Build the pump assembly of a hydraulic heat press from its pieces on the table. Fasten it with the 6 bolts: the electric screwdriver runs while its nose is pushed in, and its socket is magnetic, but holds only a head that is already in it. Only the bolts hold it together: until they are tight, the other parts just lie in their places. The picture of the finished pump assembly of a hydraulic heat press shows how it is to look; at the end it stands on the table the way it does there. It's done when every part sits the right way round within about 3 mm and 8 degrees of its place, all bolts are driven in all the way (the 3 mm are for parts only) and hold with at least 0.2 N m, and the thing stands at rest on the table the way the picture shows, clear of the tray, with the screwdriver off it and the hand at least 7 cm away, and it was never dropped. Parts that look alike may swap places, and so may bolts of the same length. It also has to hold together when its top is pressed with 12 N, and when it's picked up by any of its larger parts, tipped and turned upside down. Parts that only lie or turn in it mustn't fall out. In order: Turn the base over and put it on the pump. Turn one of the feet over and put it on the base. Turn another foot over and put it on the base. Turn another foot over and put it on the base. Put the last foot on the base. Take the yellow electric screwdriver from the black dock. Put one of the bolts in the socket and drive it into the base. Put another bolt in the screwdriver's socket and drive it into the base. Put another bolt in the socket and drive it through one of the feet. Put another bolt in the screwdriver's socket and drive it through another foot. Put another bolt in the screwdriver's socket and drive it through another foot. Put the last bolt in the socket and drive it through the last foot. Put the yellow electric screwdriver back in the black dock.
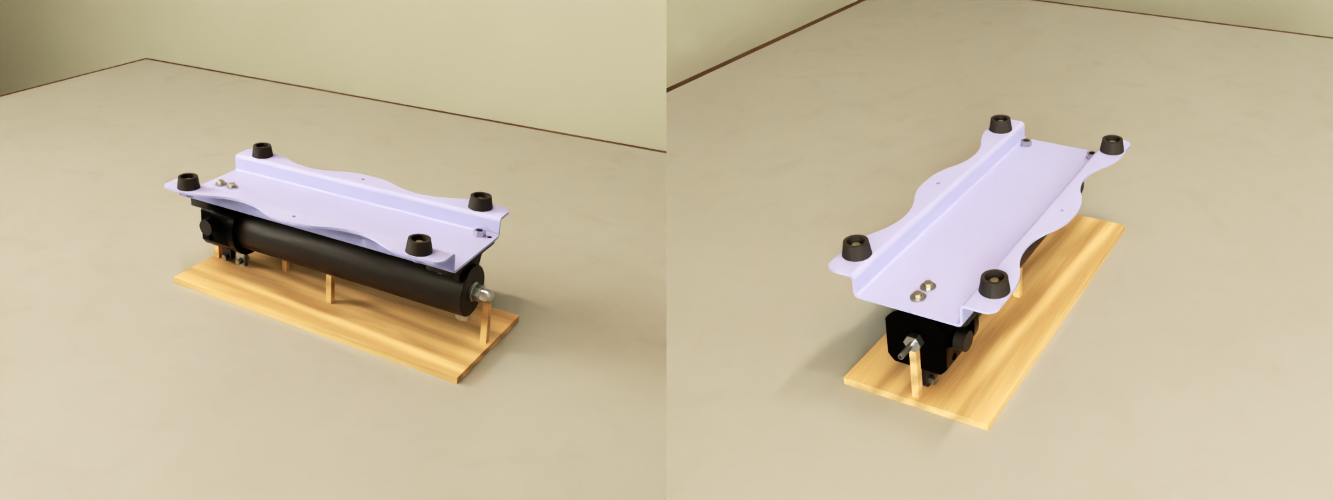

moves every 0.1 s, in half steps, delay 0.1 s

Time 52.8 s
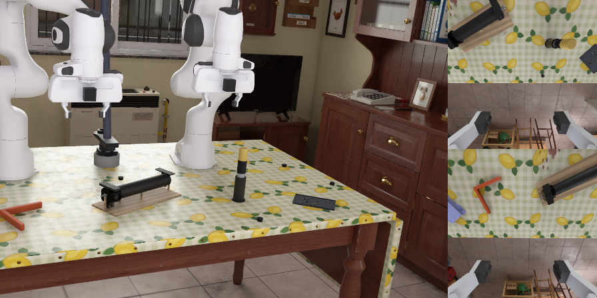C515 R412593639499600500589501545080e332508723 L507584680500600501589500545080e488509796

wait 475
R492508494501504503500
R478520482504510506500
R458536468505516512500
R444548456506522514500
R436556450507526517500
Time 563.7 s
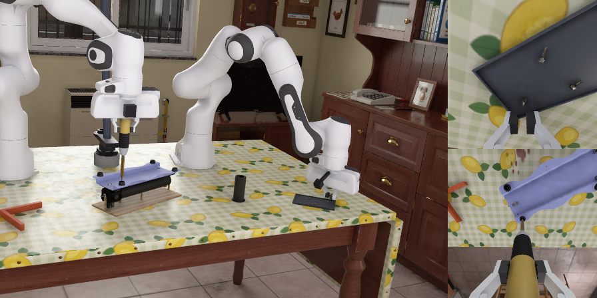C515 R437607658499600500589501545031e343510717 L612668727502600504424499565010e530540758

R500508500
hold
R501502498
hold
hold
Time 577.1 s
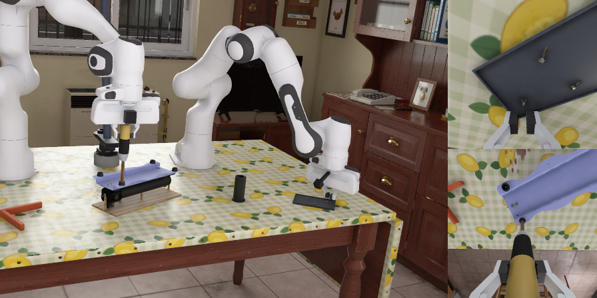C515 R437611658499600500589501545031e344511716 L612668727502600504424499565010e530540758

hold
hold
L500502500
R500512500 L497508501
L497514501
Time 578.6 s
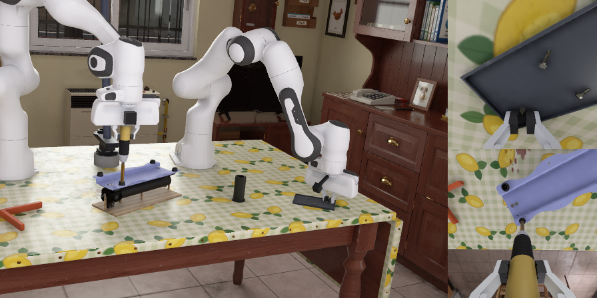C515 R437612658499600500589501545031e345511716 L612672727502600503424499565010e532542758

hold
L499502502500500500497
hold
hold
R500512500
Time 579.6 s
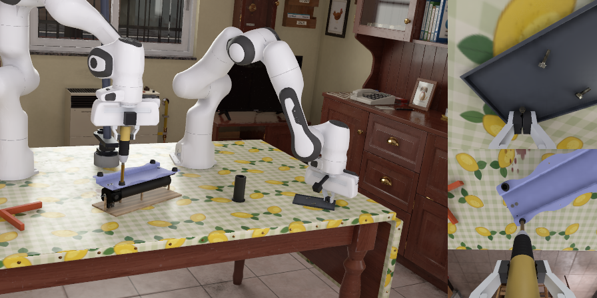C515 R437612658499600500589501545031e345511716 L612672728502600503424500565002e532542758

hold
hold
R499512502
hold
hold
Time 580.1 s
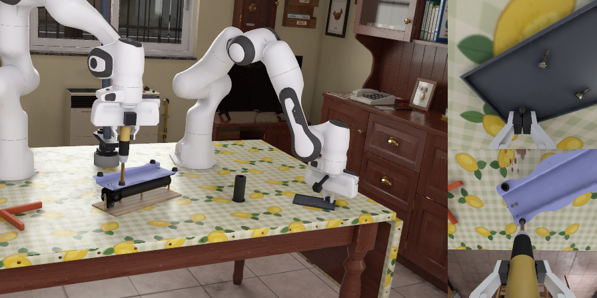C515 R437612658499600500589501545031e345511716 L612672728502600503424500565002e532542758

hold
hold
hold
hold
hold
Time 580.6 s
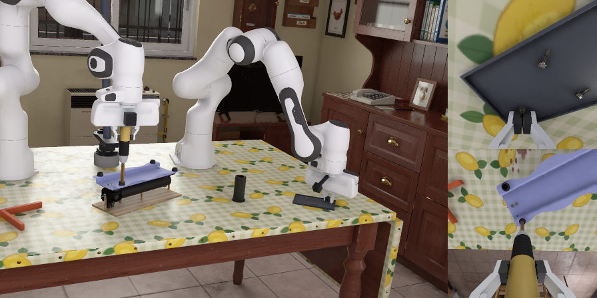C515 R437612658499600500589501546031e345511716 L612672728502600503424500565002e532542758

hold
hold
hold
hold
hold
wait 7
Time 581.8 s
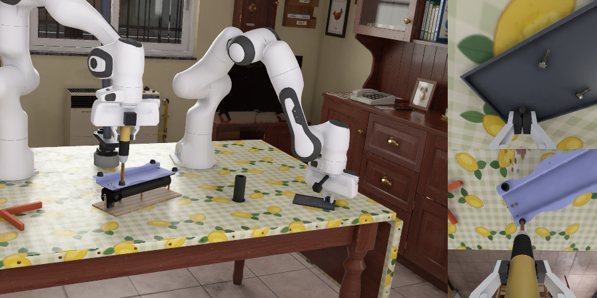C515 R437612658499600500589501545031e345511716 L612672728502600503424500565002e532542758

hold
hold
hold
hold
hold
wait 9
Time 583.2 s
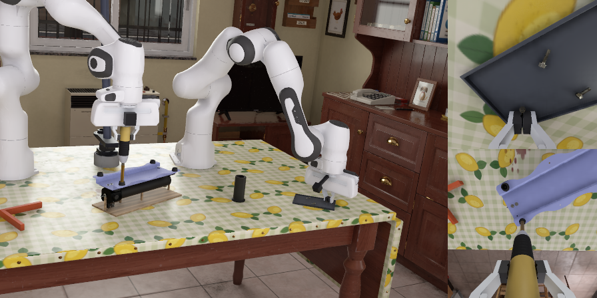C515 R437612658499600500589501545031e345511716 L612672728502600503424500565002e532542758

hold
hold
hold
hold
hold
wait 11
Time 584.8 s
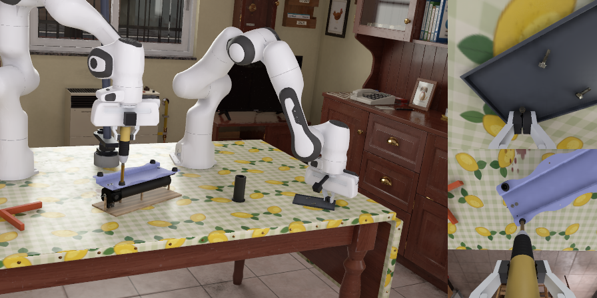C515 R437612658499600500589501545031e345511716 L612672727502600503424500565002e532542758

hold
hold
hold
hold
hold
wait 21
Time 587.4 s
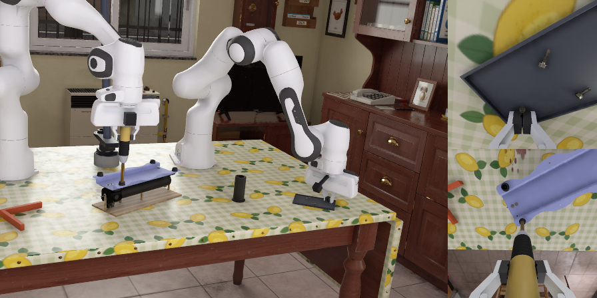C515 R437612658499600500589501545031e345511716 L612672727502600503424500565002e532542758

hold
hold
hold
hold
hold
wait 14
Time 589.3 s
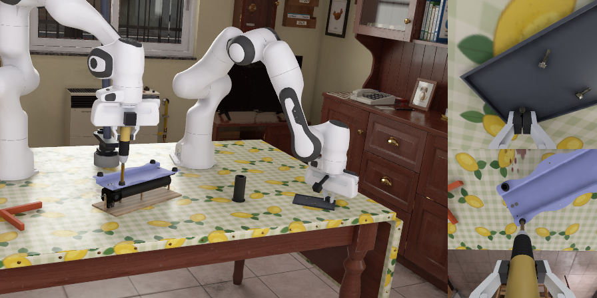C515 R437612658499600500589501545031e345511716 L612672727502600503424500565002e532542758

hold
hold
hold
hold
hold
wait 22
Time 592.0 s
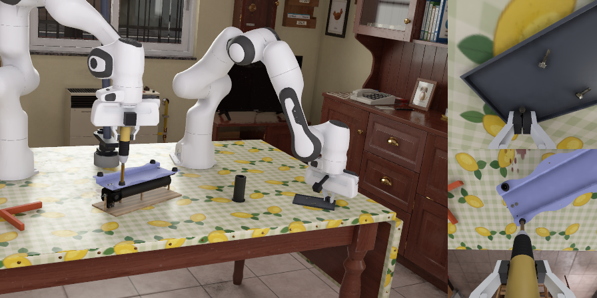C515 R437612658499600500589501545031e345511716 L612672727502600503424500565002e532542758

hold
hold
hold
hold
hold
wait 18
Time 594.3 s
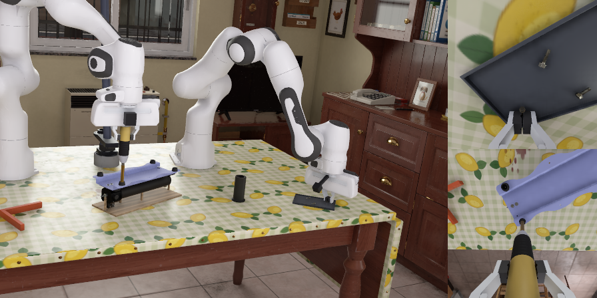C515 R437612658499600500589501545031e345511716 L612672727502600503424500565002e532542758

hold
hold
hold
hold
hold
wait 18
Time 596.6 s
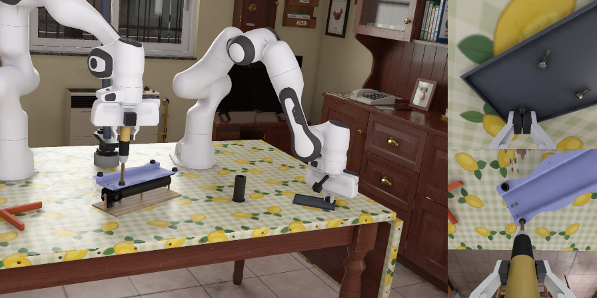C515 R437612658499600500589501545031e345511716 L612672727502600503424500565002e532542758

hold
hold
hold
hold
hold
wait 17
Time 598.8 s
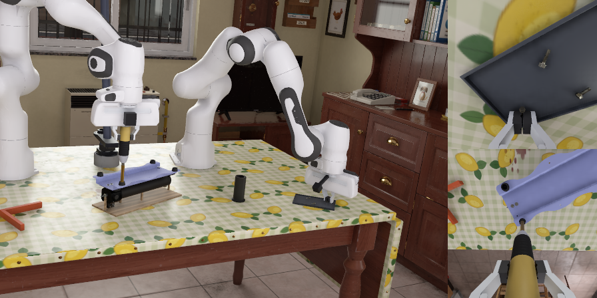C515 R437612658499600500589501545031e345511716 L612672727502600503424500565002e532542758

hold
hold
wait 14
L498498499
R499502502 L496482500
R499492502 L486464497497502505500
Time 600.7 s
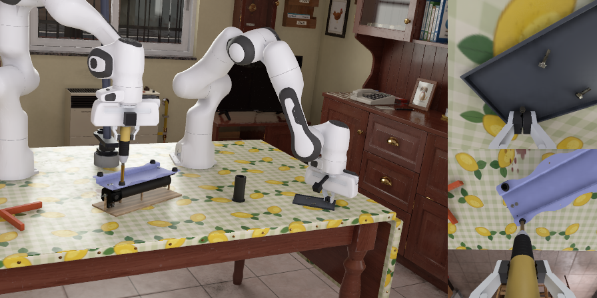C515 R437612658499600500589501545031e345511716 L612672728502600503424500565002e532542758

R499484502 L462448492492504516500
R501476503 L436446490487508525500
R507462508 L414448488485510530500
R519458516 L401458488483510534500
R538454532 L396464488481510533500
